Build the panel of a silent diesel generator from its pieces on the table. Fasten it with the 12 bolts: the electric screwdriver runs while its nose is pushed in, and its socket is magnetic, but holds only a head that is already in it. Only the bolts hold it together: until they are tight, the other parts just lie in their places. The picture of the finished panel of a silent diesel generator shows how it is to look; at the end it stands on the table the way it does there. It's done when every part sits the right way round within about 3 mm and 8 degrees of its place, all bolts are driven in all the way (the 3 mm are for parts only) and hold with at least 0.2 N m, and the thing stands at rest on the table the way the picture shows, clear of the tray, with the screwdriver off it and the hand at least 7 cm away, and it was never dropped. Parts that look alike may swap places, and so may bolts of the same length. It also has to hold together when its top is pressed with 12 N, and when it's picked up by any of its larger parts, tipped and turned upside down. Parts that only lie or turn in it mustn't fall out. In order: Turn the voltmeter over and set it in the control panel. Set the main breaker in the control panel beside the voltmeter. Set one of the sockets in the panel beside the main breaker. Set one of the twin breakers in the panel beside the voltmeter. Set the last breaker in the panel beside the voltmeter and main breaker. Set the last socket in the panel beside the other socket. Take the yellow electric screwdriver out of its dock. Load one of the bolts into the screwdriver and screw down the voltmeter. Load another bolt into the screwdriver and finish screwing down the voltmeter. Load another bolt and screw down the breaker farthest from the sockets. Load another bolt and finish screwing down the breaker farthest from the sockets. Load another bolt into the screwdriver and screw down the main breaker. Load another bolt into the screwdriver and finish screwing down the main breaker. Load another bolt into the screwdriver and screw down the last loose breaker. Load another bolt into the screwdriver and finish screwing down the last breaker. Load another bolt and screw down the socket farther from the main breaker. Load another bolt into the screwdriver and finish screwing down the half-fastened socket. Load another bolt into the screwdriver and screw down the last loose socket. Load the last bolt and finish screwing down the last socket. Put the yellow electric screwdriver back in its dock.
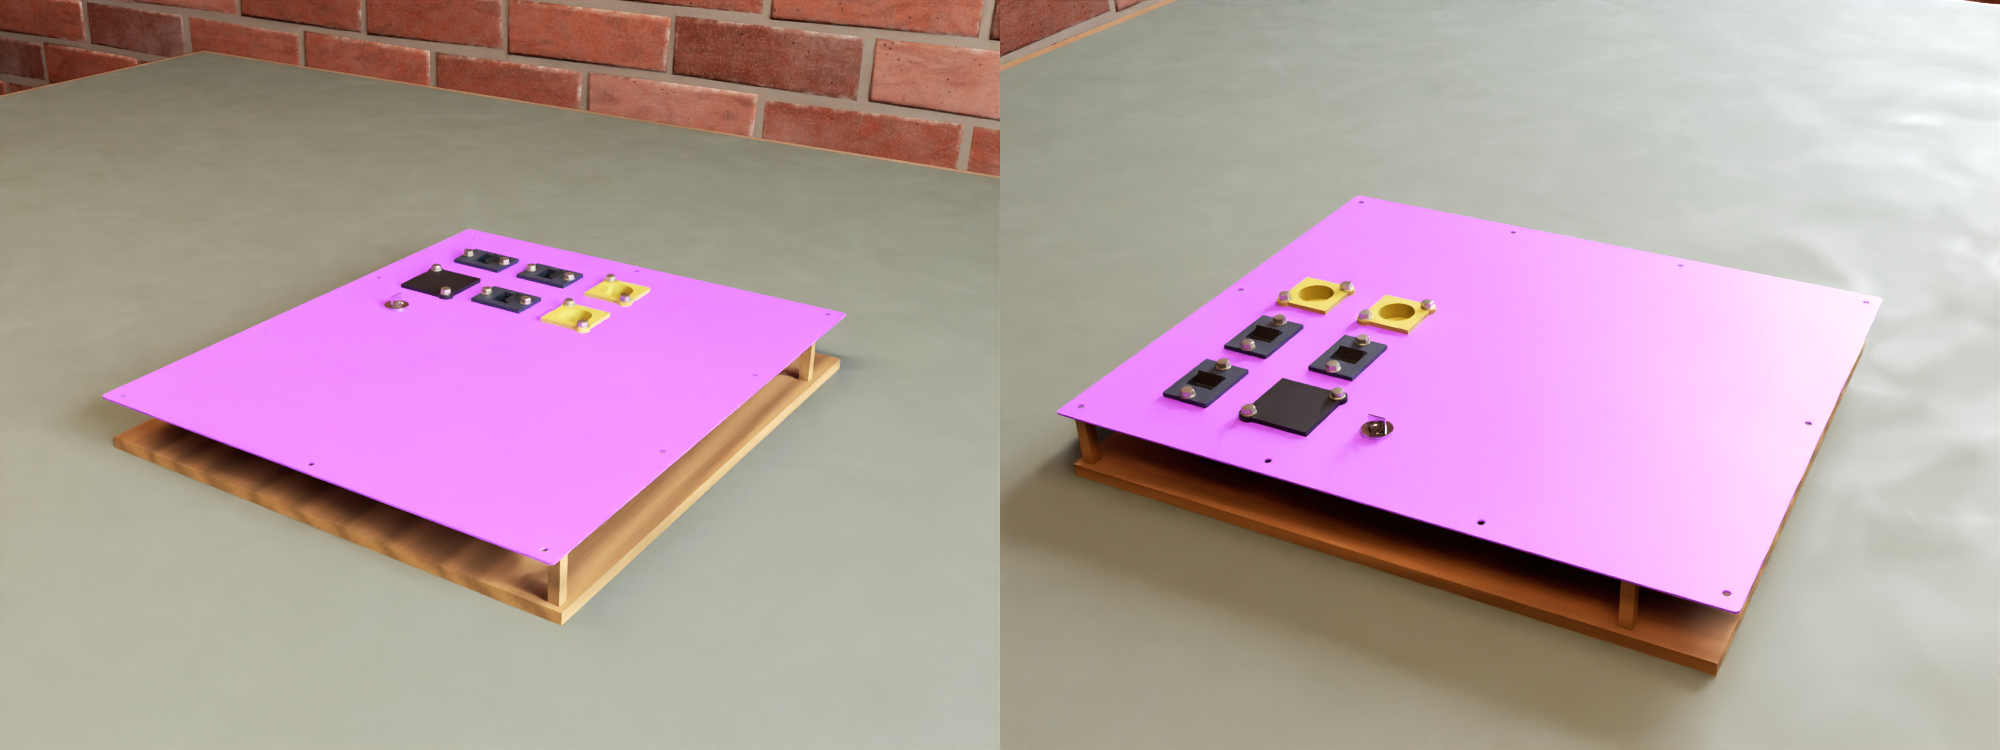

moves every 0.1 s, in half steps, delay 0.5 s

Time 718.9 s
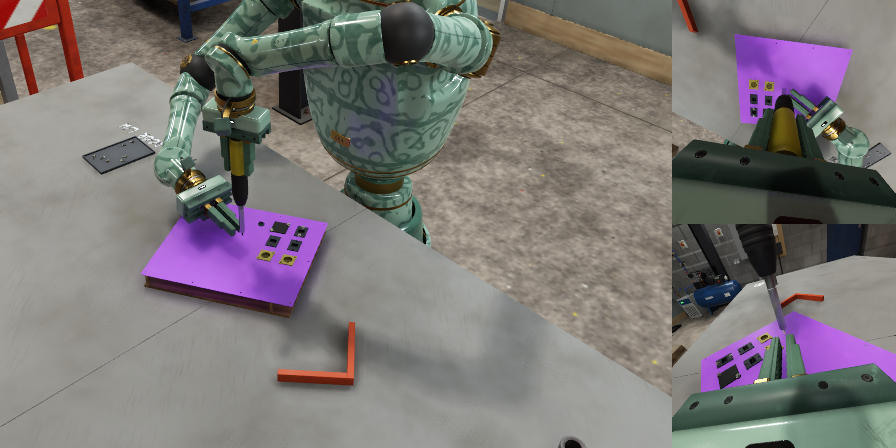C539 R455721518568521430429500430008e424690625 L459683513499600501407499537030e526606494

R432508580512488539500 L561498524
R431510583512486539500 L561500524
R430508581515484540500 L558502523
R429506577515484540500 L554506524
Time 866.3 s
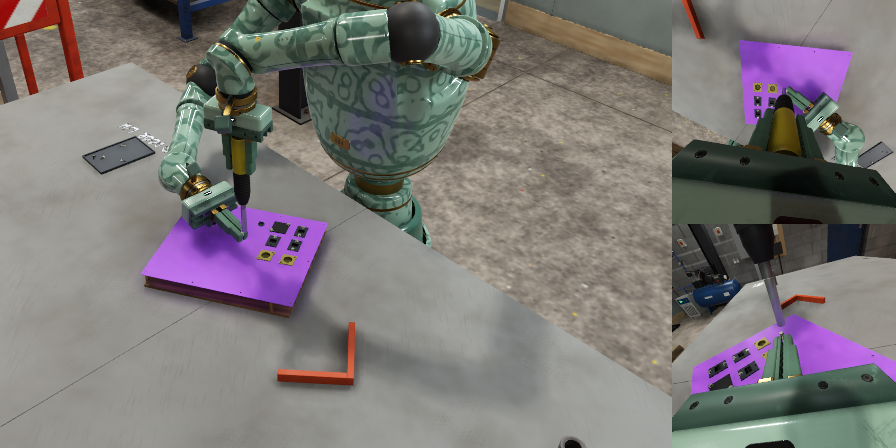C539 R460722512569521430429499430002e429695620 L460681510500600502408499538030e528605494

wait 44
L499498503
L498498508
L497500511
L496502509
L497504507
R500498500 L500504504
L502504503
L501504502
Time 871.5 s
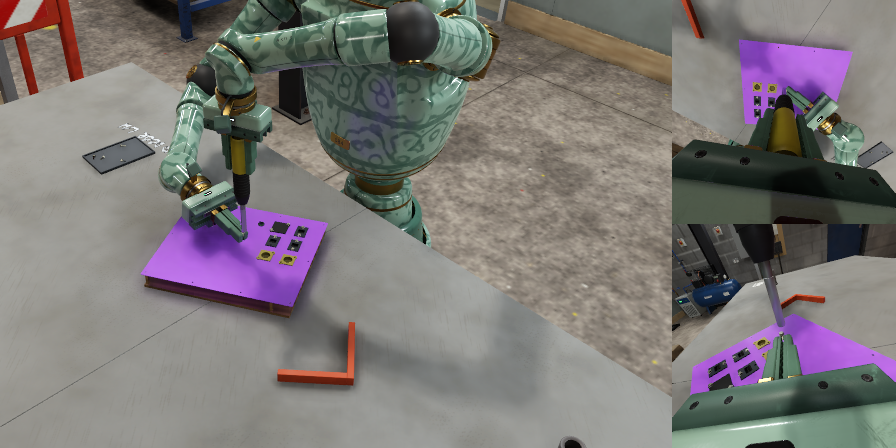C539 R460723512569521430429499430002e429695621 L460681511500600502408499538030e528606494

L501504502
L501496502
hold
hold
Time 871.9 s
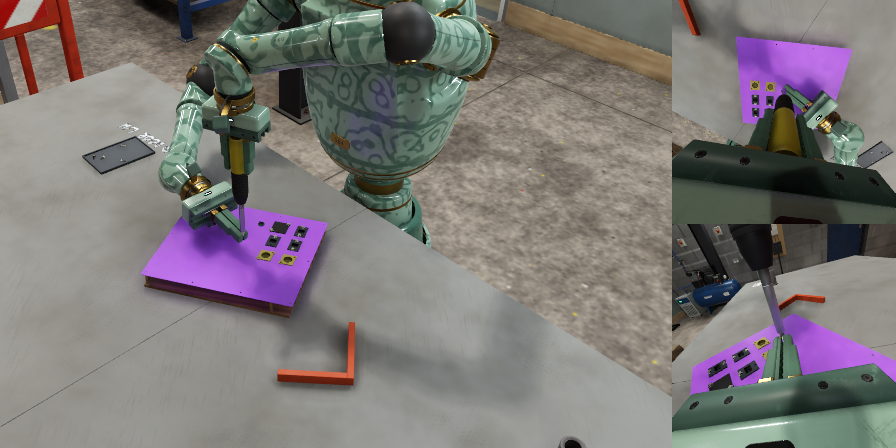C539 R460723512569521430429499430002e429695621 L459682512500600502408499538030e527606494

hold
hold
hold
hold
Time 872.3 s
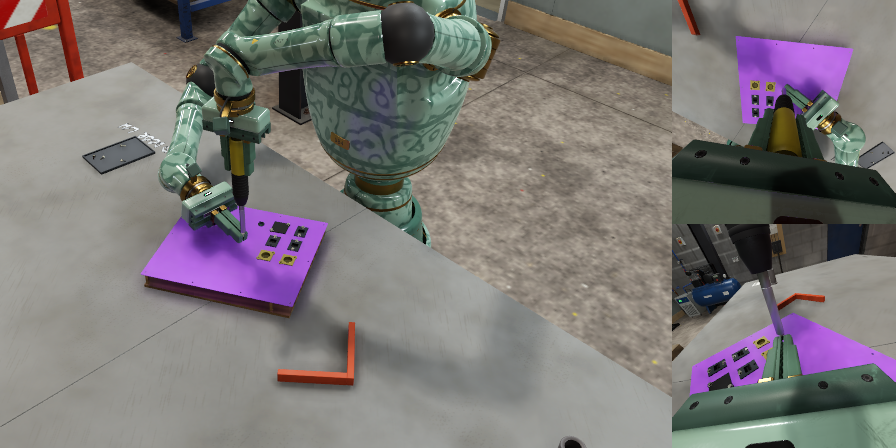C539 R459723512569521430429499430002e429695620 L459682513500600501408500538030e526606494

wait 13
L500498500
hold
L499498498
hold
L500498500
L502500499
L503500501
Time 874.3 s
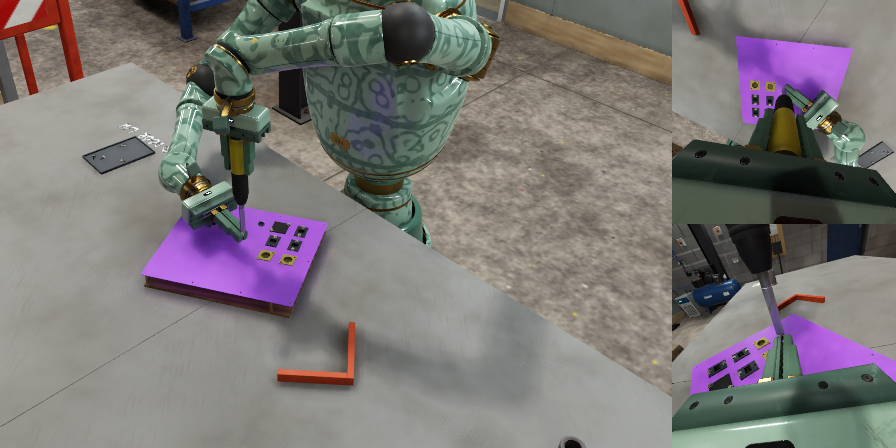C539 R459723512569521430429499430002e429695620 L459682512500600502408499538030e526606494

R501500502 L504498502
L502498503
hold
L500500500500504500500
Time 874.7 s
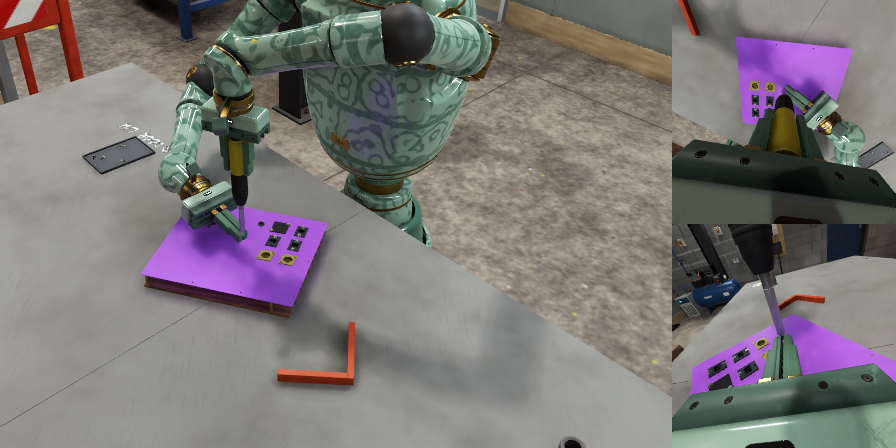C539 R459722512569521430429499430002e429695620 L459682512500600502408500538030e526606494

L500500500500518500500
L500500500500532500500
L501498502500538500500
L501498502500540500500
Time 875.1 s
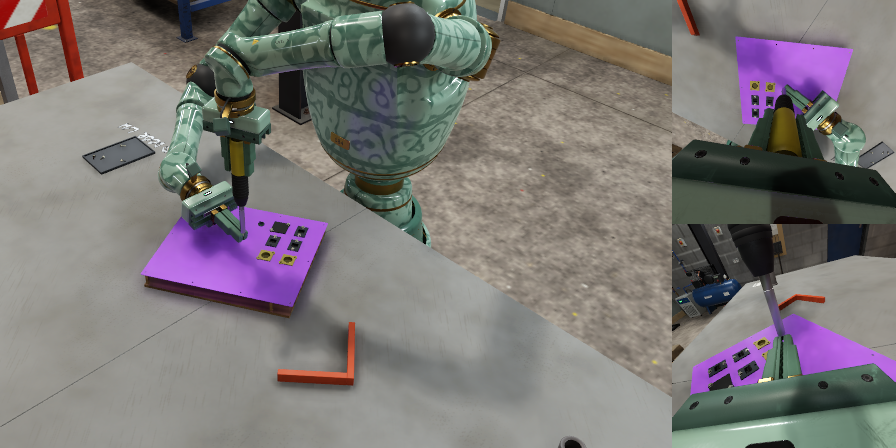C539 R460723512569521430429499430002e429695620 L459683512500600501408499538030e527606494

L503500501500538500500
L502500499500538500500
L502498499500538500500
L501498502500538500500
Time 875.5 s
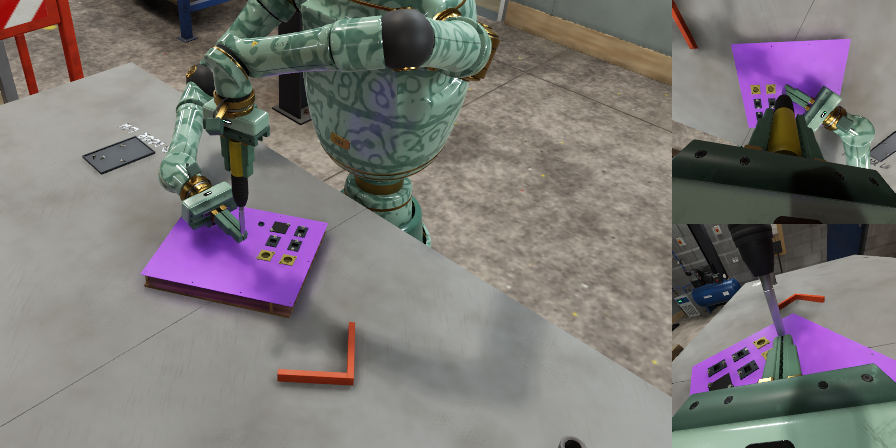C539 R459723512568521430429499430001e429695620 L459683512500600502415499553030e526608493

L501498502500538500500
L501500502500538500500
L500500500500538500500
L501498502500538500500
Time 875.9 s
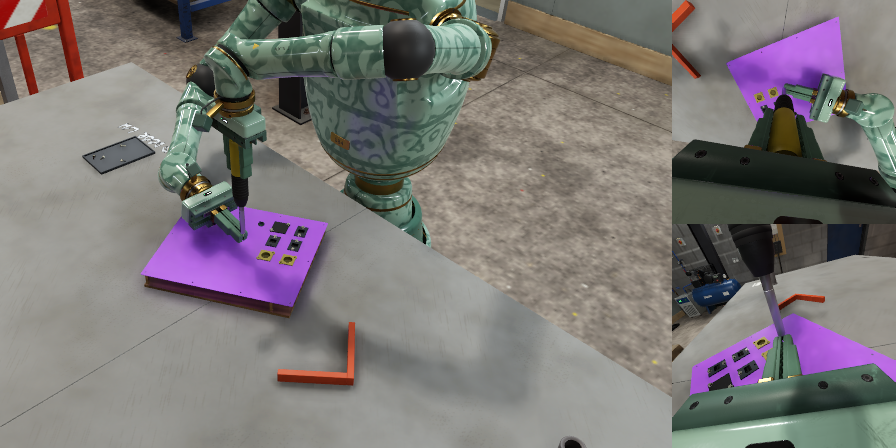C539 R459723512568521430429499430002e429695620 L459683512501600502432499573030e527611492

L501498502500538500500
L501498502500538500500
L503500501500538500500
L503500501500534500500
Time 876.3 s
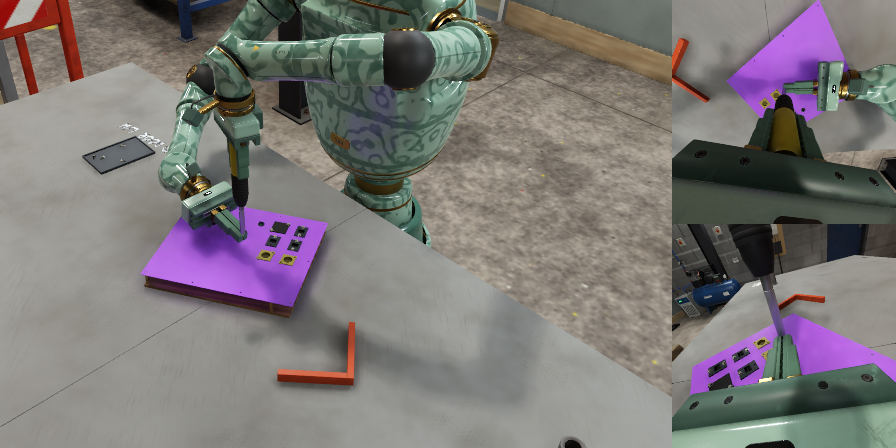C539 R459723512569521430429499430001e429695620 L459683513501600501459499591030e527614490

L500498500500518500500
hold
L501498502
hold
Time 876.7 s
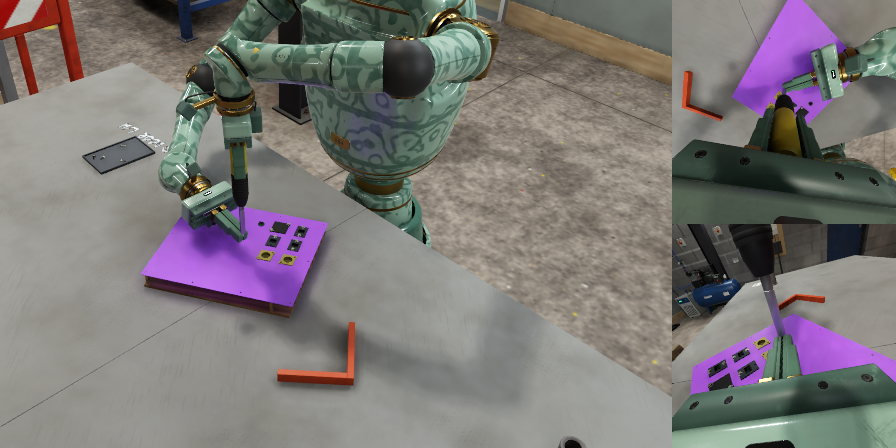C539 R459723512569521430429499430001e429695620 L459683513502600501484499599030e527617489

Le500518496
hold
hold
hold
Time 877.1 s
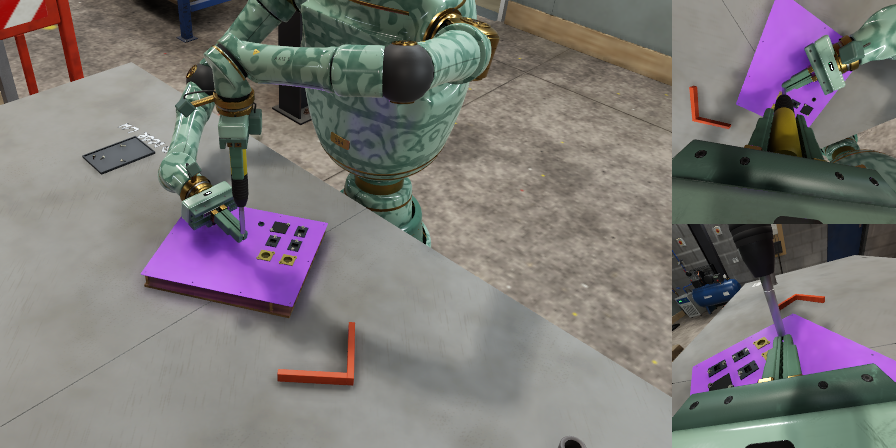C539 R459723512569521430429499430002e429695620 L460683513502600501499499600030e527619489

hold
hold
hold
hold
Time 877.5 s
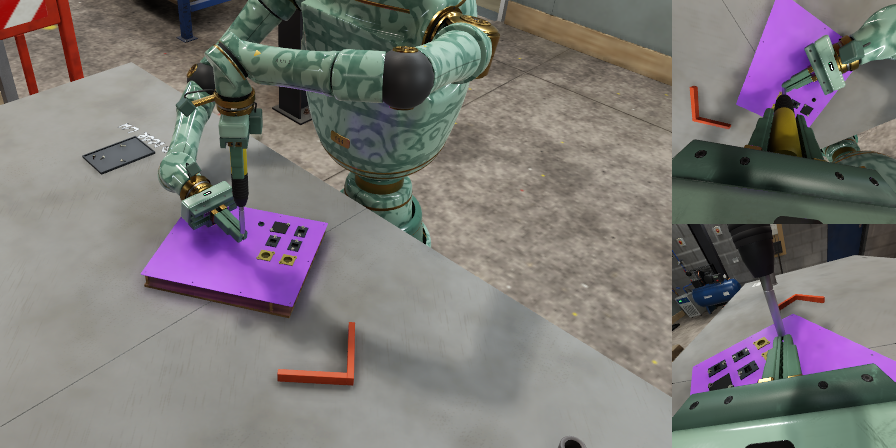C539 R459723512569521430429499430002e429694620 L460683513501600501499499600030e527621488

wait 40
R501498502500500500514
R501498502500500500508
hold
hold
hold
hold
hold
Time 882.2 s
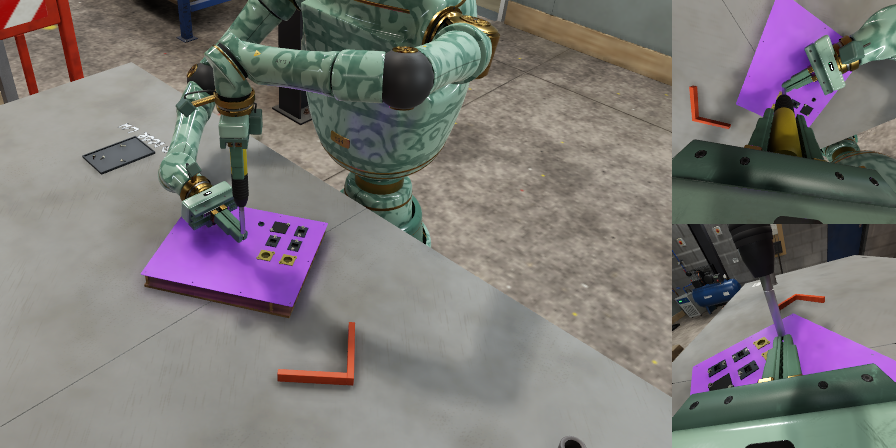C539 R459723512569521430429499430007e429694620 L460683513502600501499499600030e527621488

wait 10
R498498504
R490496511
R477494523
R463490539502500499500
R452488556511502498500 L501494502
R444492571521504497500 L503490505
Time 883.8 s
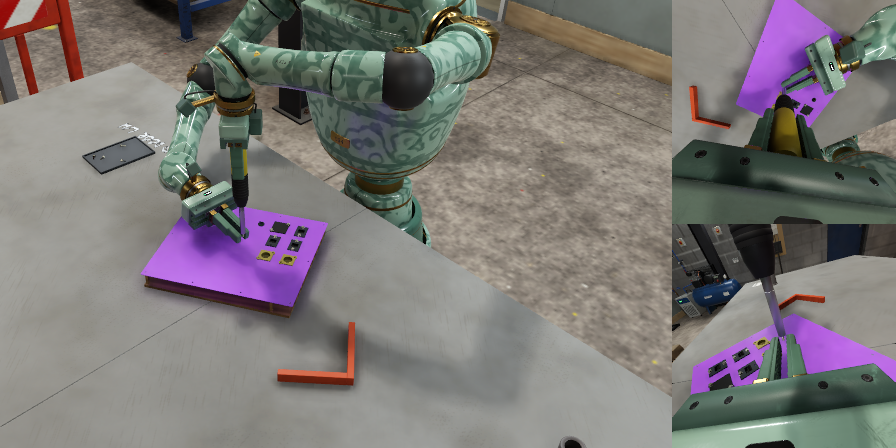C539 R459723512569521430429499430009e429694620 L460683513502600501499499600030e527621488

R439498578534508494500 L514488512
R439502581546512491500 L530494524
R440506583553516492500 L540502532
R441508584553518492500 L544508534
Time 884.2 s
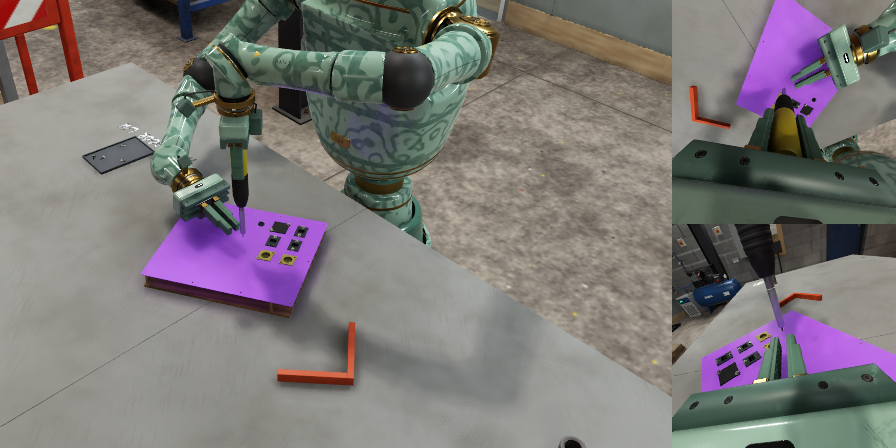C539 R454721517568521430429500430009e426693625 L460683513502600501499499600030e527621488

R439510585553522492500 L537514531
R438512584554524493500 L527522521
R436510585552526494500 L516528511
R435510586552530497500 L508534505
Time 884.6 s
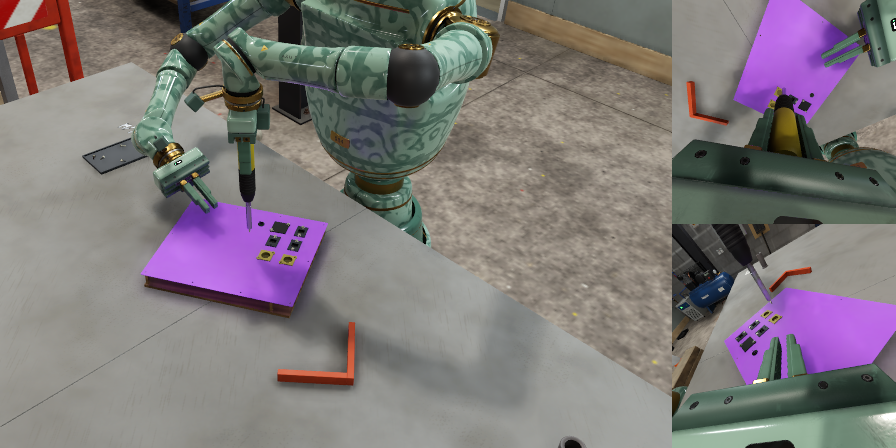C539 R441721533565535433425519437009e417685640 L463682515501600501499499600030e529620487

R436508587550532498500 L504530502
R436504587548534499500 L503520501
R437502586547536500500 L502510499
R439502585544538504500
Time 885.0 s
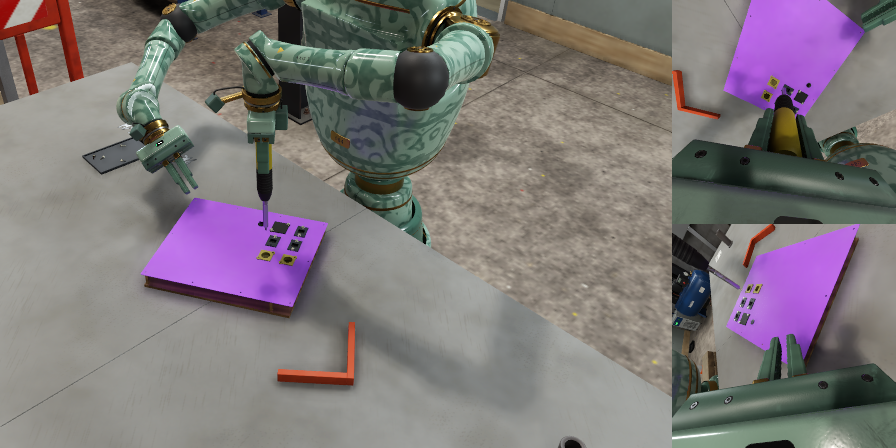C539 R426723553556560443418546467009e410672652 L471687522501600501499499600030e533620486

R437504586543540505500
R433506587544540507500 L501498502
R430506586540542509500
R433506587537544511500
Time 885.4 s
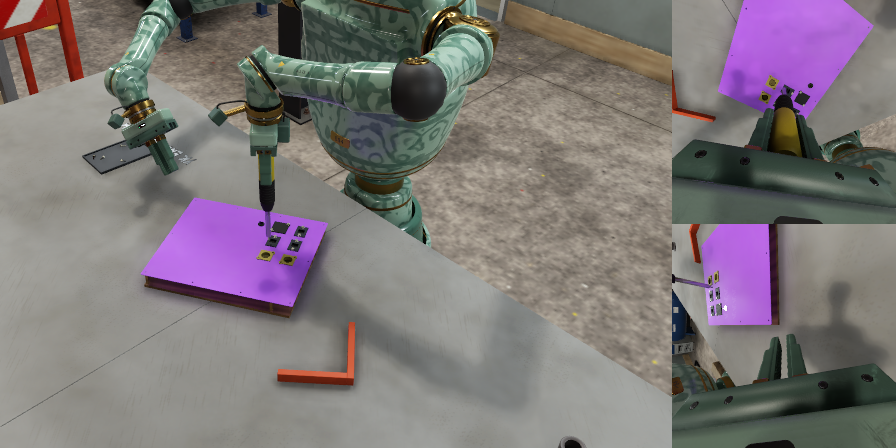C539 R412725572544578455415552507009e408662662 L471693522502600501499499600030e532624485

R436504587536546513500
R436502585534548514500
R438502579531546517500
R439502578529544518500
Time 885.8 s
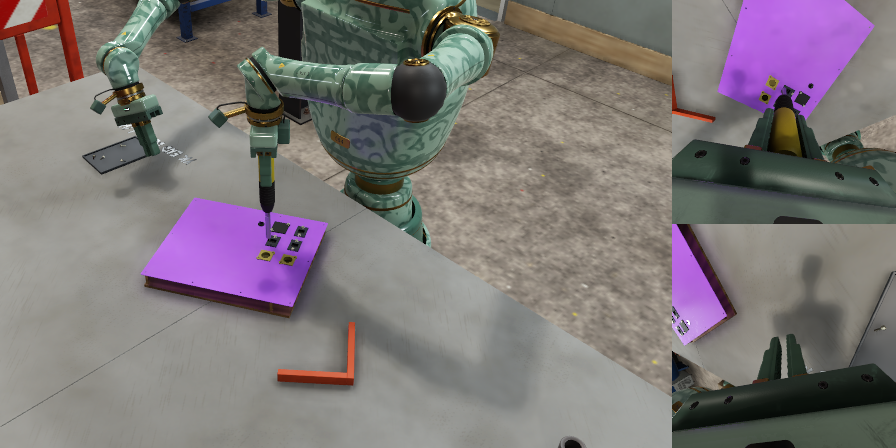C539 R398726591530591471421541547009e409654670 L471693522502600501499499600030e532625485

R450510565524536516500
R467520546514526512500
R481532527509514507500
R494540513505506504500
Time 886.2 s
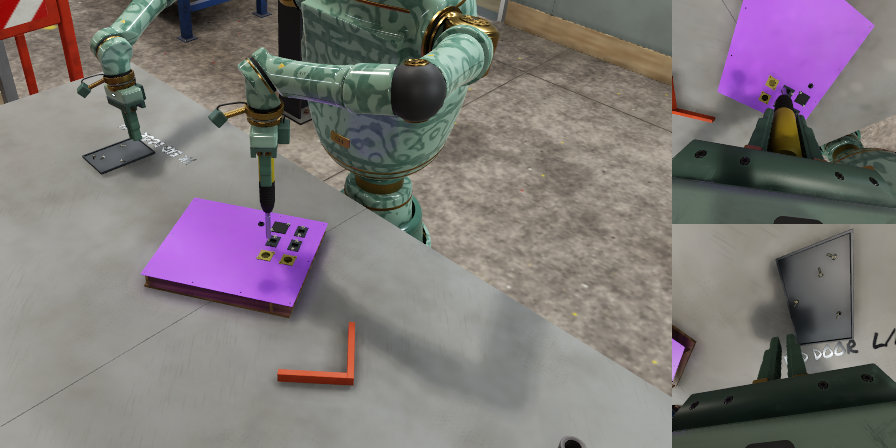C539 R384727609513598487441518579009e410650676 L471693522502600501499499600030e532625485

R500538504
R502528503
R503514501
hold
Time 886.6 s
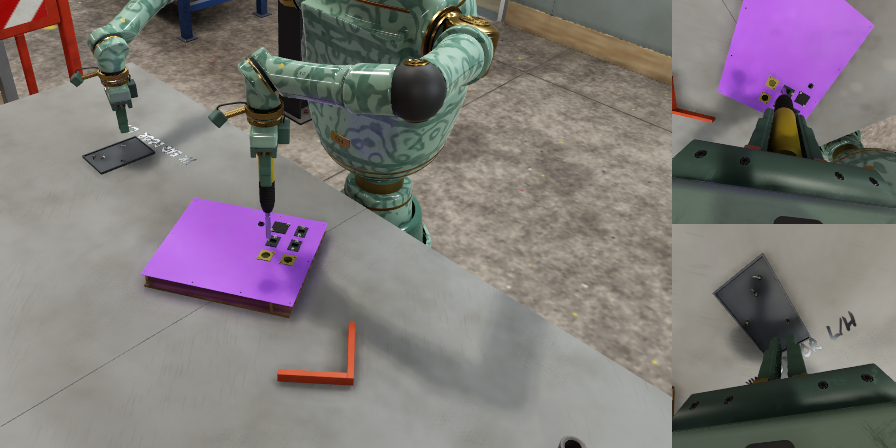C539 R375730621502600499460501592009e412649678 L471693522502600501499499600030e532625485

R500500500
hold
hold
hold
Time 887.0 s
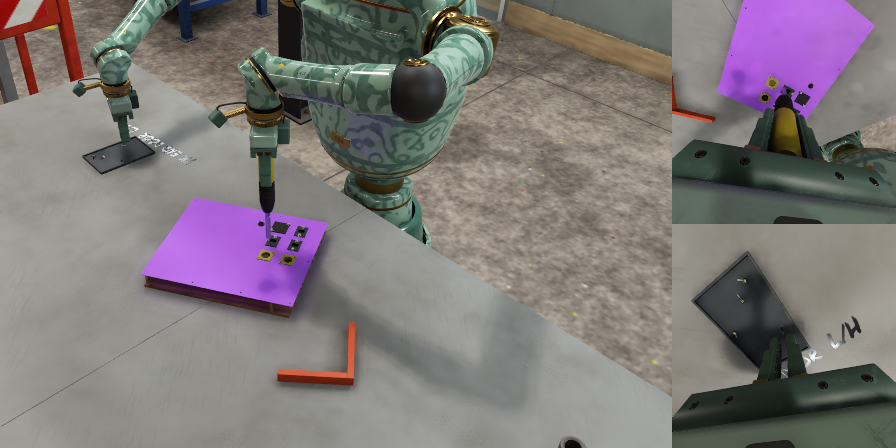C539 R374737622501600501462500592009e411652677 L471693522502600501499499600030e532625485

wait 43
R501500502
R503504501500502500500
R503510501
R502512499500502500500
R500510500
R500510500
R500510500
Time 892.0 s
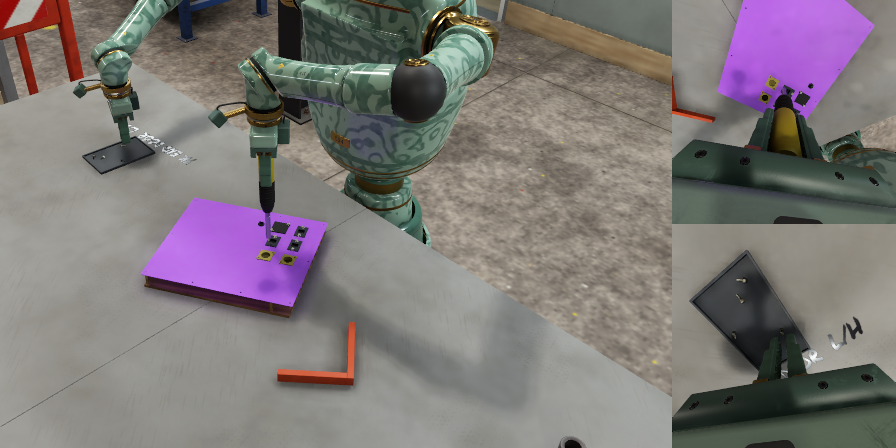C539 R374738622501600501462500592009e411652676 L471693522502600501499499600030e532625485

R501508502
R501506502
R501498502
hold
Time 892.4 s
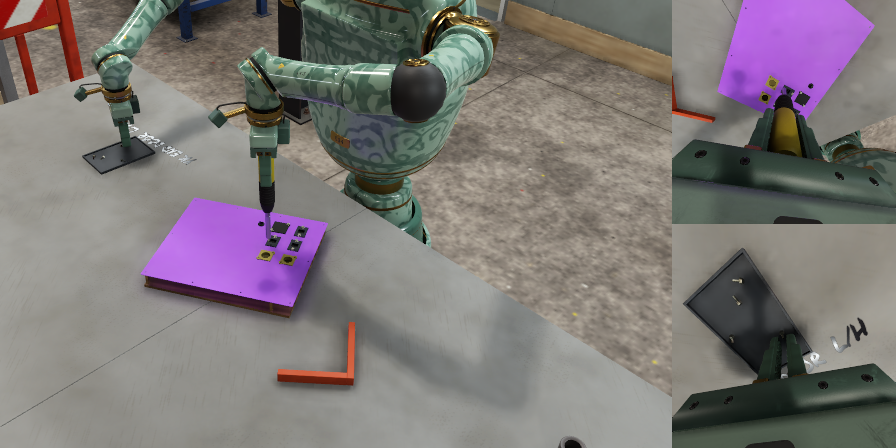C539 R375740622501600501463500593009e411653676 L471693522502600501499499600030e532625485

hold
R502498499
hold
hold
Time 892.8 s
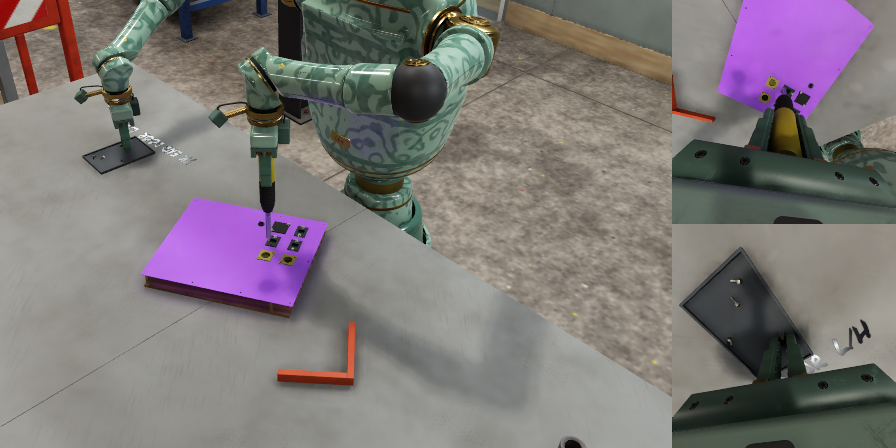C539 R374742622501600501463500593009e411654675 L471693522502600501499499600030e532625485

hold
hold
hold
hold
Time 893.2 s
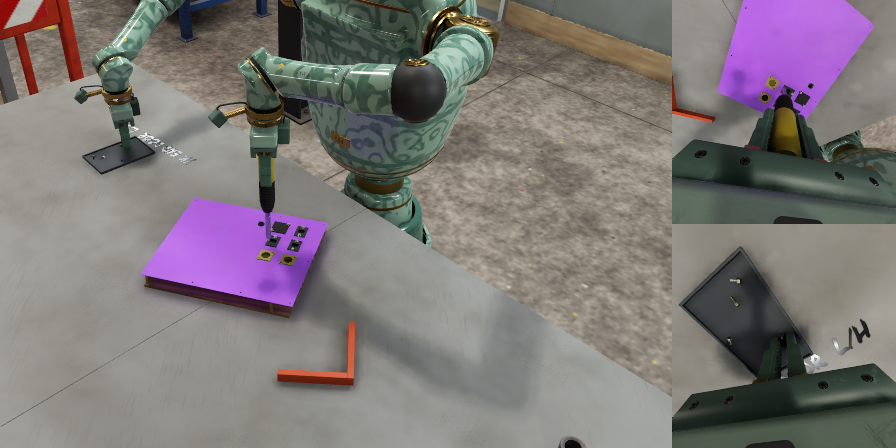C539 R375742622501600501463500593009e411654675 L471693522502600501499499600030e532625485

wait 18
R501500502500500500491
hold
hold
hold
hold
hold
hold
hold
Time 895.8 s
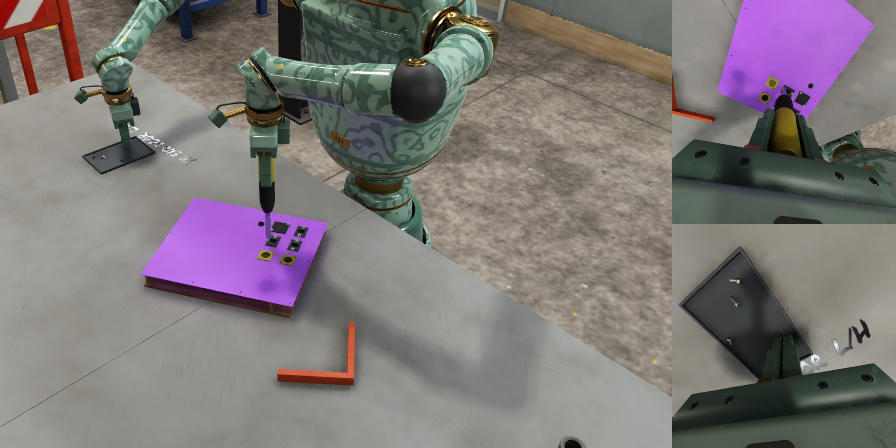C539 R374742622501600501463500593002e411654675 L471693522502600501499499600030e532625485

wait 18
L503500501
L506504499
L507506500
L506506499
L504508500
L503508501
L501506502
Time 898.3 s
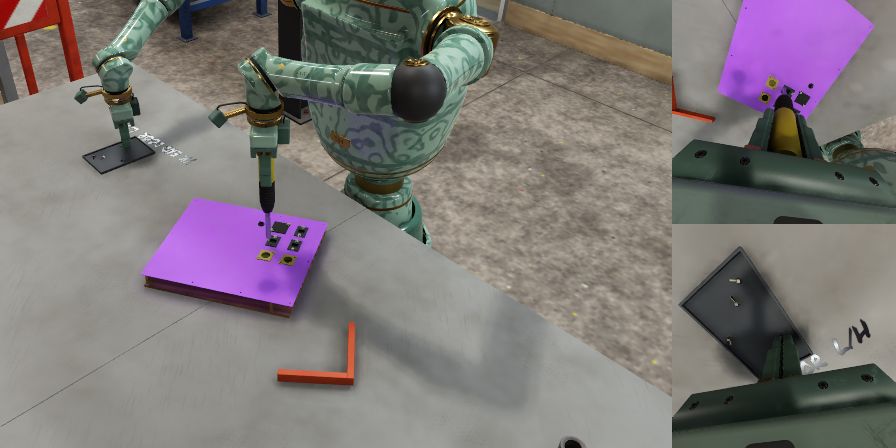C539 R375742622501600501463500593002e411654675 L471693522502600501499499600030e532625485

L501504502
L500504500
L502504499
L501498502
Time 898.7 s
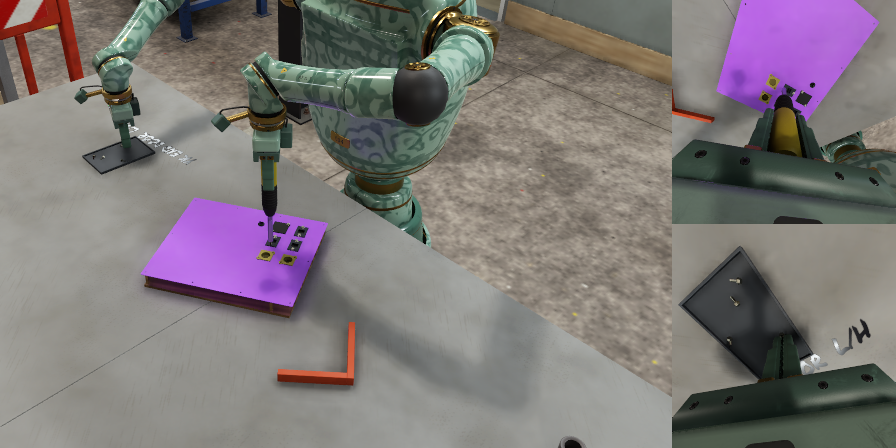C539 R375742622501600501463500593002e411654675 L473696522502600501499499600030e533626484

hold
hold
hold
hold
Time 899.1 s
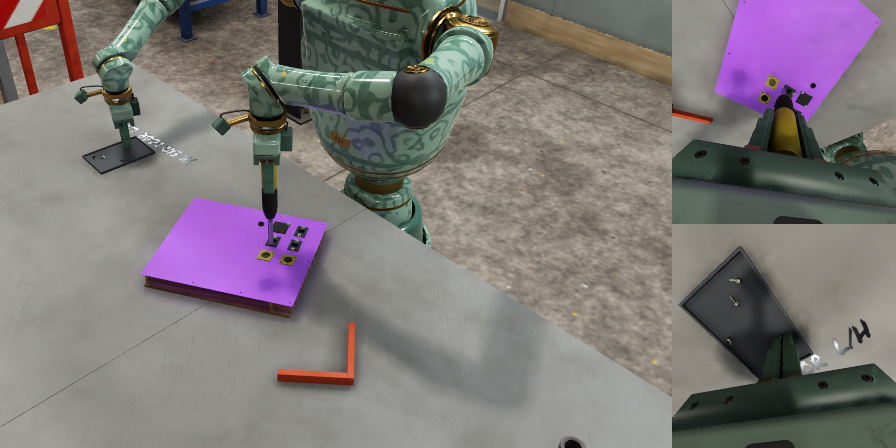C539 R375742622501600501463500593002e411654675 L473697522502600501499499600030e533627484

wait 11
L502502499
L502506499
L502510499
L500510500
L501508502
L501508502
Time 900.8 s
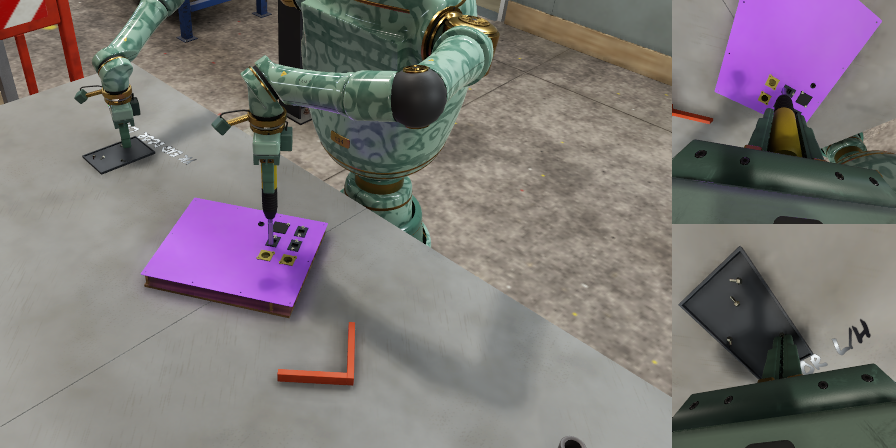C539 R375742622501600501463500593002e411654675 L473697522502600501499499600030e533627484

L502510499
L502510499
hold
L501510502
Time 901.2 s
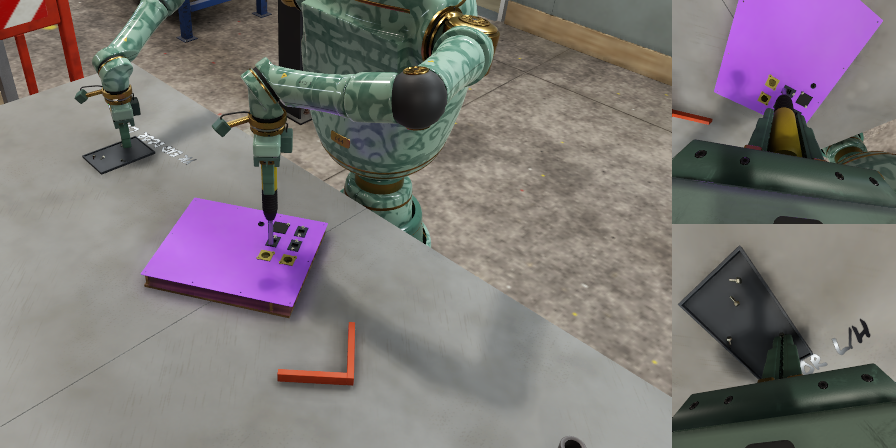C539 R375742622501600501463500593002e411654675 L473698522502600501499499600030e533628484

L501512502
hold
hold
hold
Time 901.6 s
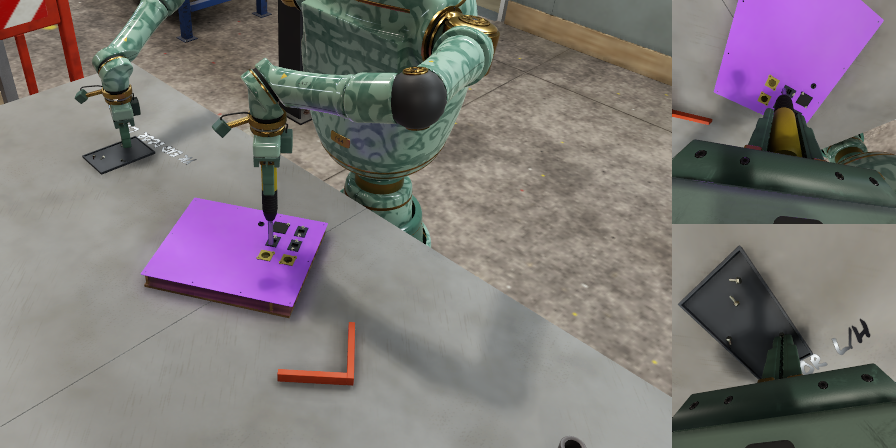C539 R375742622501600501463500593002e411654675 L473698522502600501499499600030e533628484

hold
hold
hold
hold
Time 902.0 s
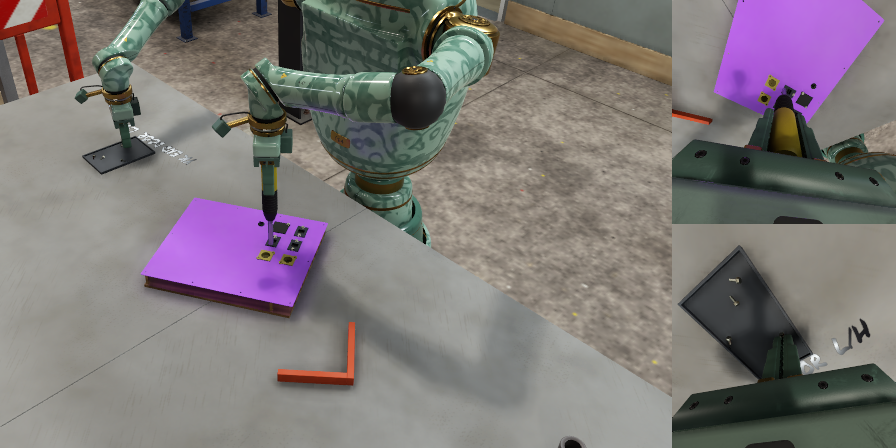C539 R375742622501600501463500593002e411654675 L473698522502600500499500600030e532628484

L502512499
hold
hold
hold
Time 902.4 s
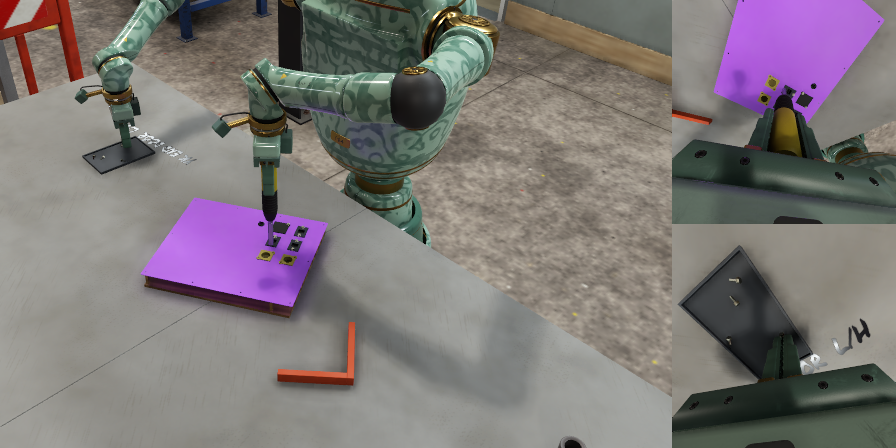C539 R375742622501600501463500593002e411654675 L473699522502600500499500600030e532628484

hold
hold
hold
hold
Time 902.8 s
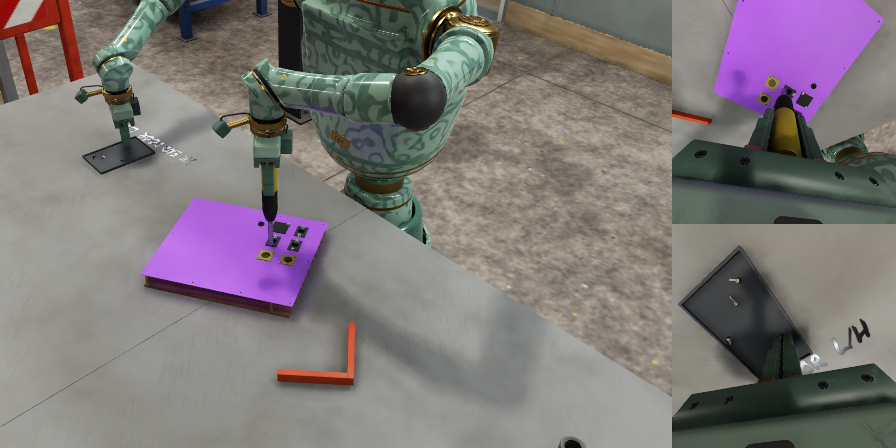C539 R375742622501600501463500593002e411654675 L473699522502600500499500600030e532628484

L500512500
hold
hold
hold
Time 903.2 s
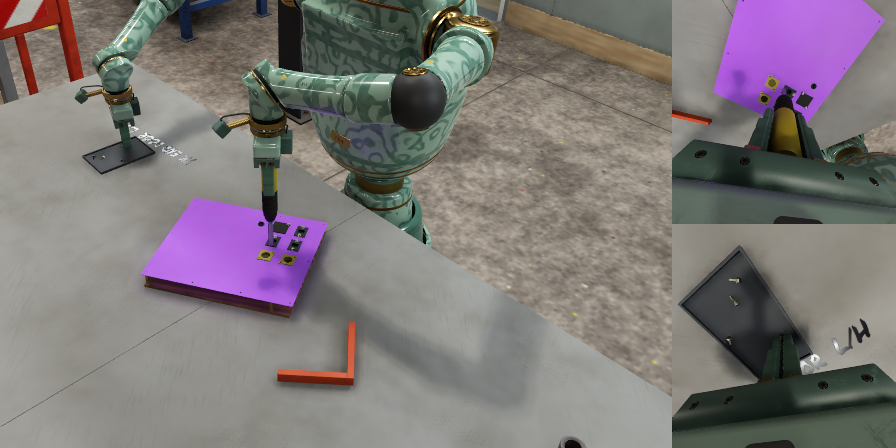C539 R375742622501600501463500593002e411654675 L473699522502600501499499600030e532628484

hold
hold
hold
L503512501
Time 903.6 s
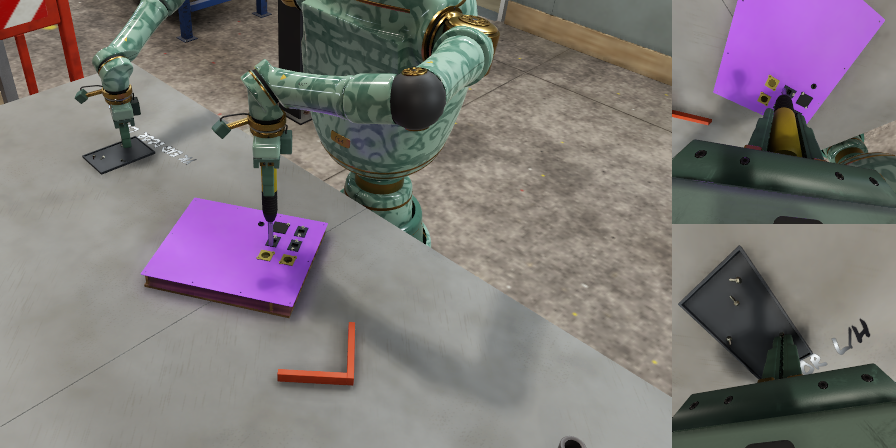C539 R375742622501600501463500593002e411654675 L472699522502600501499500600030e532628484

hold
hold
hold
hold
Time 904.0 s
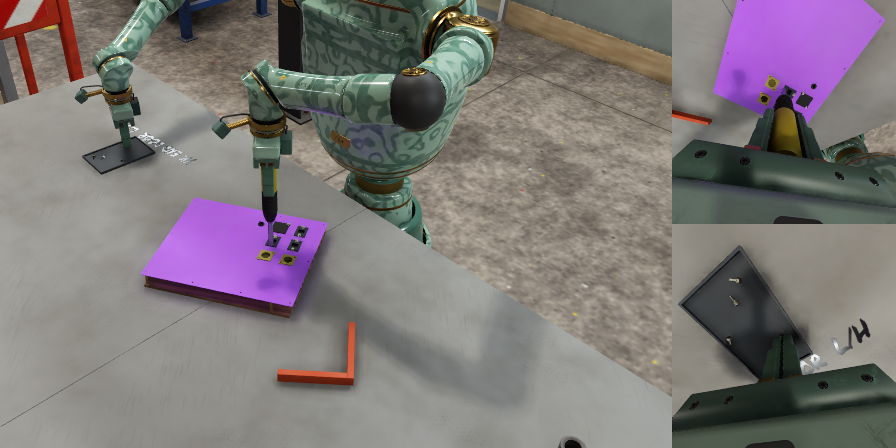C539 R375742622501600501463500593002e411654675 L472699522502600501499499600030e532628484

hold
hold
hold
hold
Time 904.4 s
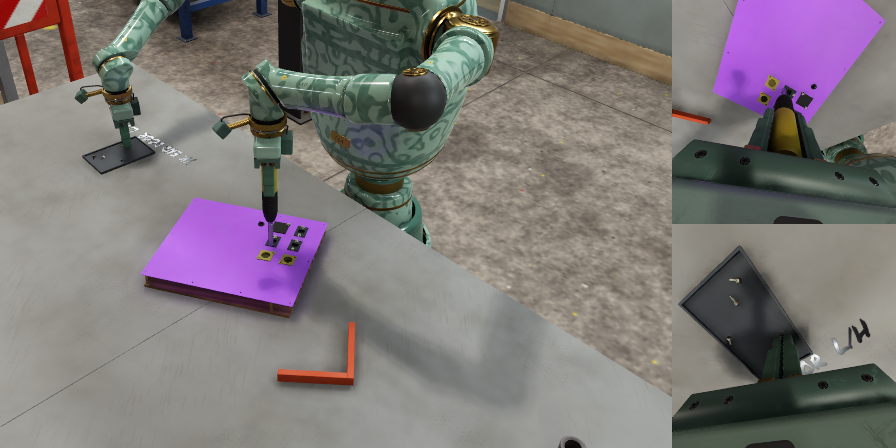C539 R375742622501600501463500593002e411654675 L473699522501600500498500600030e532628484

hold
hold
Le494478506
hold
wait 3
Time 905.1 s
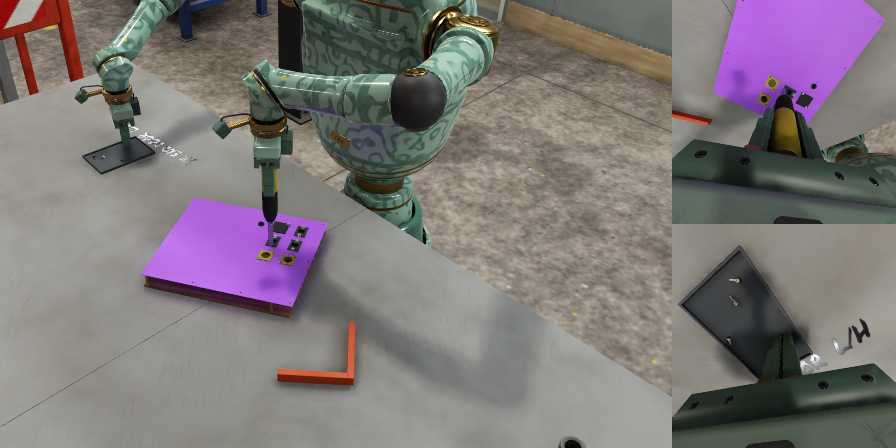C539 R375742622501600501463500593002e411654675 L473699522501600500499500600030e532628484

hold
hold
hold
hold
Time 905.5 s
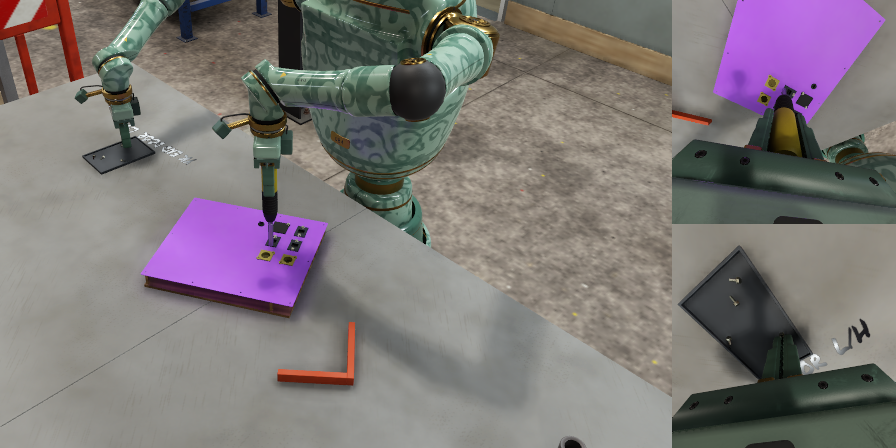C539 R375742622501600501463500593002e411654675 L473699522502600500499500600030e532625485

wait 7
R500494500 L500506500
R502486499 L500498500
R502472496 L500484500
R504456495499498498500 L500472500
R508450490498494497500 L499458498
R517454481494488494500 L495456496
R528464465489480490500 L489460490
